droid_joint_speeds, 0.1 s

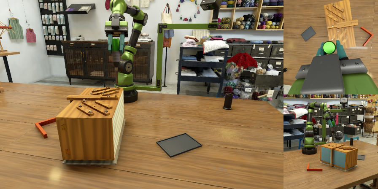R joints 32 -29 28 117 8 68 -42, 325 69 344, 55 12 -83, 20 -98 0, 35. Camera 1021 324 400, -93 -19 -33, -21 98 1

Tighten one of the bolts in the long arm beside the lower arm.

[-0.01, 0.02, 0.03, 0.08, 0.05, -0.12, 0.03, 0.73]
